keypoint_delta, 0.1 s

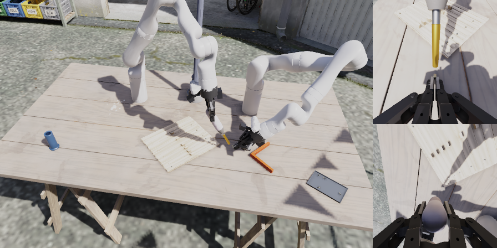R 115 791 916, 15 98 -13, -6 14 99, 35. L 250 968 893, -66 74 11, 15 -1 99, 2. Camera 1017, 0 68 73, 100 0 0

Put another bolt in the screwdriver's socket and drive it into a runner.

R500499500499501510501498490 L497500501499499495500499504
